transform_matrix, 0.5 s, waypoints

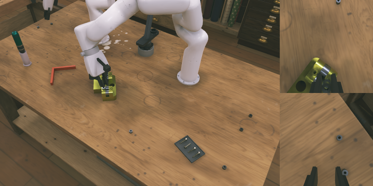R 157 -710 101, 32 -15 -93, -53 -85 -4, 30. L 446 46 115, 10 41 -91, 98 -22 0, 15. Camera 1063 694 947, -57 -39 -72, -57 82 1
right matrix: 0.782 -0.533 0.323 0.157 -0.512 -0.845 -0.154 -0.710 0.354 -0.045 -0.934 0.101; gripper: 0.030
left matrix: 0.199 0.975 0.095 0.446 0.883 -0.220 0.413 0.046 0.424 0.002 -0.906 0.115; gripper: 0.015

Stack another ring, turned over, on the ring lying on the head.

right matrix: 0.786 -0.498 0.367 0.135 -0.454 -0.867 -0.207 -0.730 0.421 -0.004 -0.907 0.068
left matrix: 0.198 0.976 0.094 0.446 0.884 -0.219 0.413 0.047 0.423 0.001 -0.906 0.115; gripper: 0.008
